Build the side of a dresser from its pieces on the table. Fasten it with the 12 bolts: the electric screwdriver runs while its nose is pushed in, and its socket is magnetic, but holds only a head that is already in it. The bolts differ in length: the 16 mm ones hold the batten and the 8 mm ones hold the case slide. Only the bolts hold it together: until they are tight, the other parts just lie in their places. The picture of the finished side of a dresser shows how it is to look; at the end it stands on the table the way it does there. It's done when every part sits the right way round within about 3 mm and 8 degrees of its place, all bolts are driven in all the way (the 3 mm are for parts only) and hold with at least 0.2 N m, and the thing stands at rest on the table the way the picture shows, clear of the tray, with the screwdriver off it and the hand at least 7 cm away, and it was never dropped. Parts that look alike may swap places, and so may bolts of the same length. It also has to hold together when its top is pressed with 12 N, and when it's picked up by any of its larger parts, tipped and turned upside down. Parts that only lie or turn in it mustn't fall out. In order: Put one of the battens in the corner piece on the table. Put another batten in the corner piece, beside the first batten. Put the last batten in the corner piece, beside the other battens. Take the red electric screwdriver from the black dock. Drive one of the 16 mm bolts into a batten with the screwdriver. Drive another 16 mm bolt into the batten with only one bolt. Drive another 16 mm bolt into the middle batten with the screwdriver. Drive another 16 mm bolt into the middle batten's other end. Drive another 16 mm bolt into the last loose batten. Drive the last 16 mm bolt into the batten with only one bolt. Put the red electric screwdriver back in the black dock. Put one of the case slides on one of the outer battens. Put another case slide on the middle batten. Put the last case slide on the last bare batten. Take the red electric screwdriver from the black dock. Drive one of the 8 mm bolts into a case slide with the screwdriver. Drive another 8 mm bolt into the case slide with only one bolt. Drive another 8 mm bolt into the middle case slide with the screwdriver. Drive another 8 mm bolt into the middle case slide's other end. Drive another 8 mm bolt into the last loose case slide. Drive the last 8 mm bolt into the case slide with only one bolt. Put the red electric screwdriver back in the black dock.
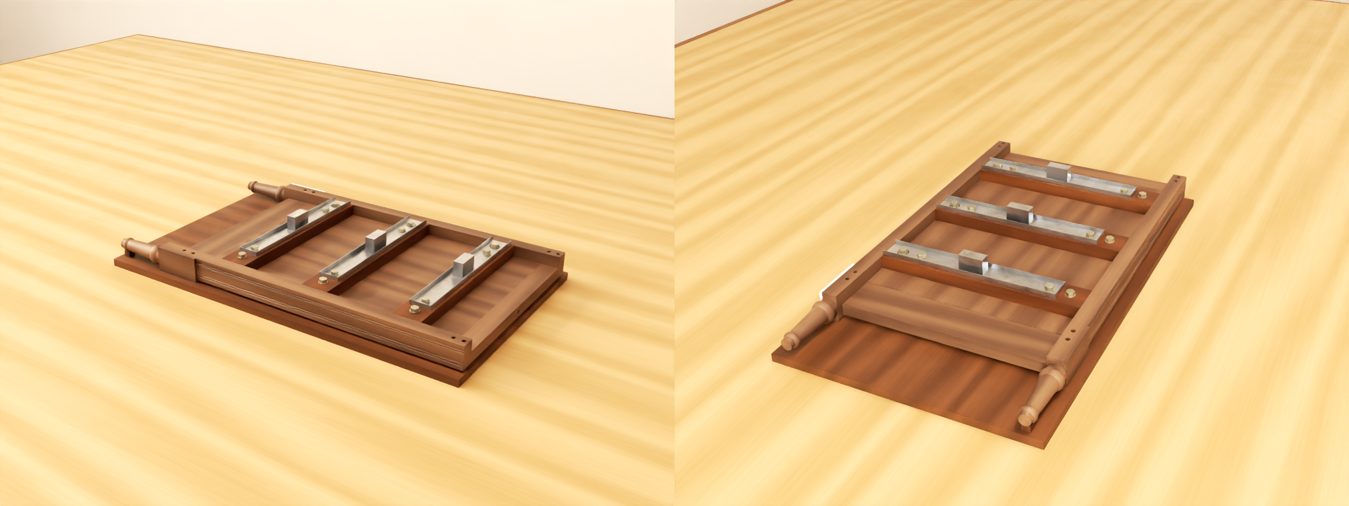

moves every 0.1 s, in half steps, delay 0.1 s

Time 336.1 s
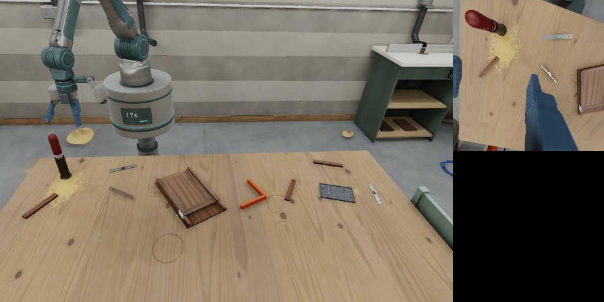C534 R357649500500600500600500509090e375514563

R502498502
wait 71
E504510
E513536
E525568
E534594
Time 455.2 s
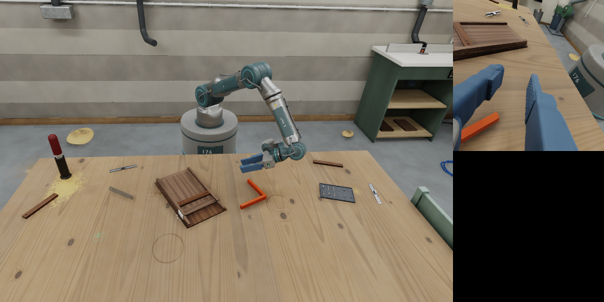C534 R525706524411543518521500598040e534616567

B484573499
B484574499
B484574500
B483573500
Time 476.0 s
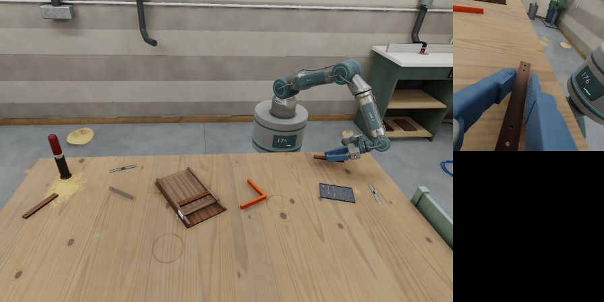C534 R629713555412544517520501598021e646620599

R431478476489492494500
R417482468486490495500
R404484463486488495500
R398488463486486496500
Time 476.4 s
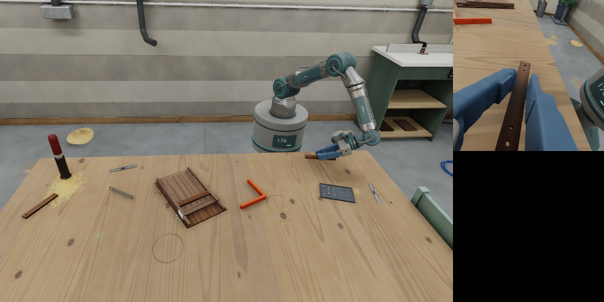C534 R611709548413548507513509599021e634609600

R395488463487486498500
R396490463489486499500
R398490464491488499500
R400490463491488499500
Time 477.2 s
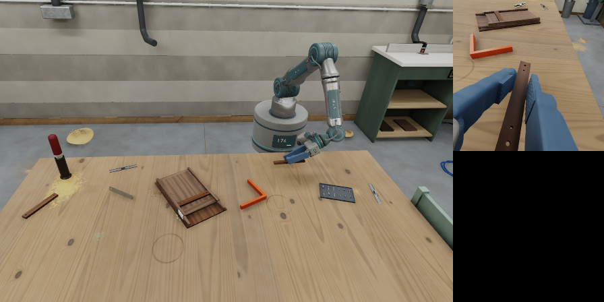C534 R568706532414549485495522598021e610599599

R399496465494486502500
R397494464497488503500
R396494466497488503500
R397494464497486503500
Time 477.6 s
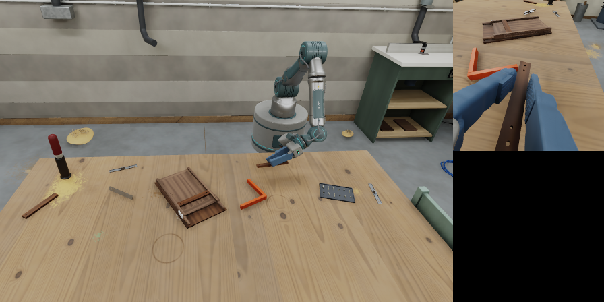C534 R547706524415548476486524596021e598599597

R395496464497486505500
R394498462500486506500
R395500463499486506500
R397498466499486504500
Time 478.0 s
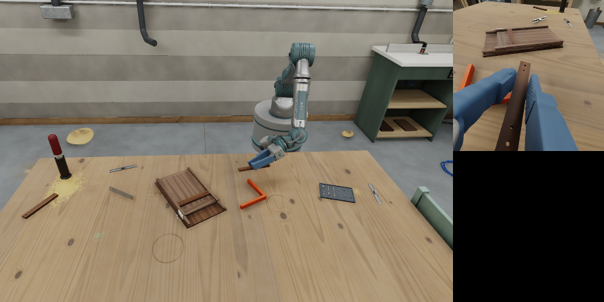C534 R525706516417545468476524594021e585601595

R399498468501486504500
R399498464501486506500
R402496460503486506500
R403498459505486506500
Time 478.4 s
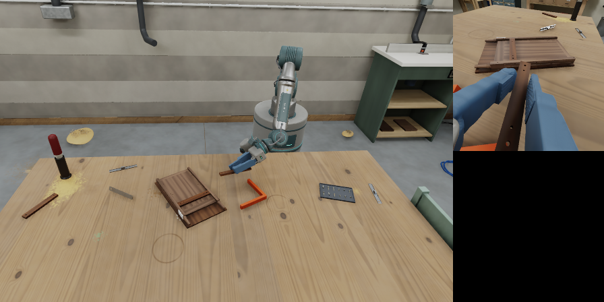C534 R506706510418543461468522592021e576604594

R403498462504486508500
R401502464504486508500
R403502464506484506500
R402504465508484507500
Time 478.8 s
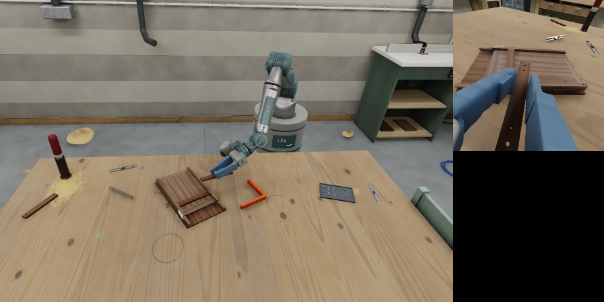C534 R483707501421541455457516589021e560613592

R404506466509486507500
R408506468511486506500
R420506473511486507500
R435504479511488506500
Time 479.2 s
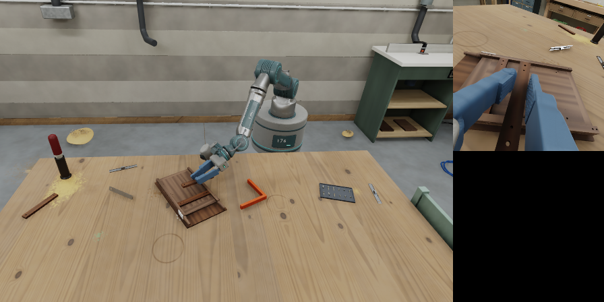C534 R466709494424542451449508586021e552620591

R452506486509492504500
R467508490505494503500
R479510492
R490504496
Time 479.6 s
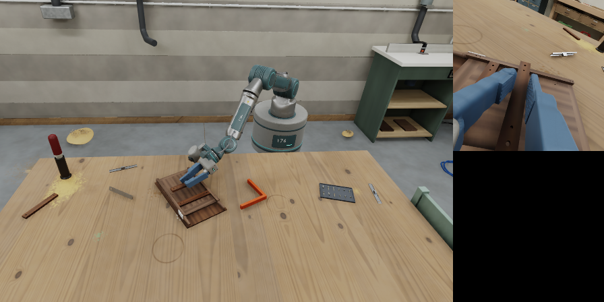C534 R455711491426543449444502583021e544628591

hold
hold
hold
hold
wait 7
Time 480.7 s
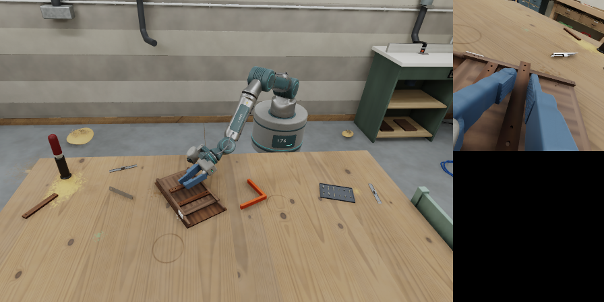C534 R455712491426543449444502583021e544629590

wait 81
R500498504
R498504511504502498500
R499512513506502494500
R501512510504500493500
R500512507503500495500
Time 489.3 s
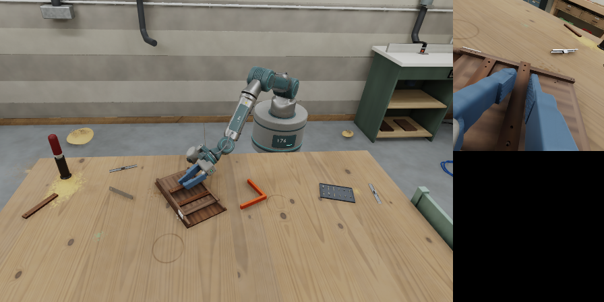C534 R455714492427547450444501583021e544629591

R502508504
R501506503
R500502500
R497500501
